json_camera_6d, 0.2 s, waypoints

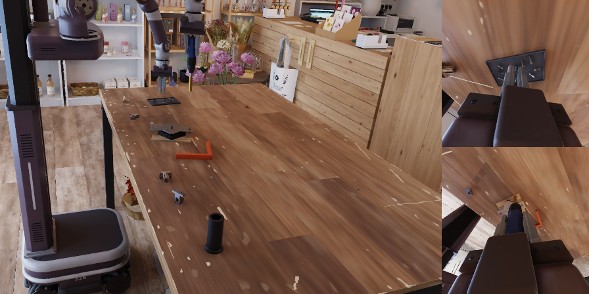R -117 -387 1684, -7 91 40, 99 13 -11, 33. L -300 -291 2120, -7 94 33, 99 4 10, 8. Base. Camera 1426, 7 -91 -40
{"right": {"position": [-0.117, -0.387, 1.684], "rotation": [0.155, -0.384, 0.910, 0.985, 0.126, -0.114], "gripper": 0.033}, "left": {"position": [-0.300, -0.291, 2.120], "rotation": [-0.082, -0.338, 0.938, 0.994, 0.038, 0.101], "gripper": 0.008}, "base": [0.000, 0.000, 0.000]}

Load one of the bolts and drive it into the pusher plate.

{"right": {"position": [-0.117, -0.398, 1.702], "rotation": [0.154, -0.392, 0.907, 0.985, 0.128, -0.112], "gripper": 0.022}, "left": {"position": [-0.300, -0.291, 2.120], "rotation": [-0.082, -0.338, 0.938, 0.994, 0.038, 0.101], "gripper": 0.009}, "base": [0.000, 0.000, 0.000]}
